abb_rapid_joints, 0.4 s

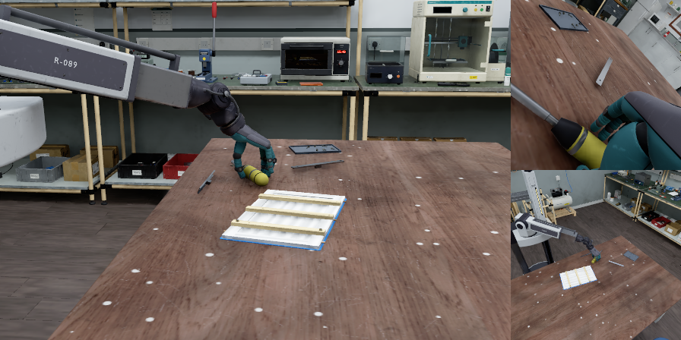R joints -49 74 126 -19 -41 32, 521 510 781, 0 0 -100, 88 47 0, 45, tips 15 17 122, 21 79 123, 4 75 123, -13 76 120, -28 79 107. Torso joints 645. Base. Camera 647 -892 1165, -8 96 -26, 100 8 0
MoveAbsJ [-49.2,74.4,125.8,-19.0,-40.9,31.7], vmax, fine, tool0;
g_MoveTo 44.5;
Set_thumb [14.9,17.3,122.2];
Set_index [21.1,78.6,123.1];
Set_middle [4.0,75.1,122.9];
Set_ring [-12.5,76.4,119.9];
Set_little [-27.7,79.1,107.0];
Set_torso [645.0];
Set_base [0.0,0.0,0.0];

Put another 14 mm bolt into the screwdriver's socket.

g_MoveTo 32.7;
Set_thumb [15.0,22.5,122.2];
Set_index [21.1,69.9,123.1];
Set_middle [4.0,67.1,122.9];
Set_ring [-12.5,66.7,119.9];
Set_little [-27.8,70.8,107.4];
